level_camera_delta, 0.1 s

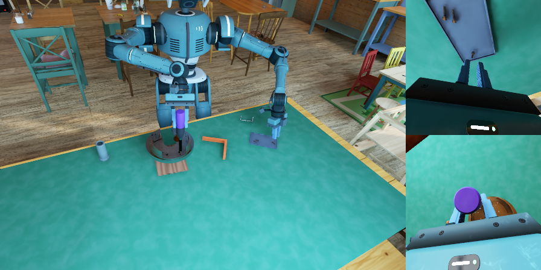R -54 595 731, 5 82 -57, -100 0 -8, 35. L 434 819 952, 14 98 -16, 73 0 68, 17. Base. Camera 876, 4 66 75, 100 -6 0

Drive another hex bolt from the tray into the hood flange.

R500499500500500500466 L500500500500500500500
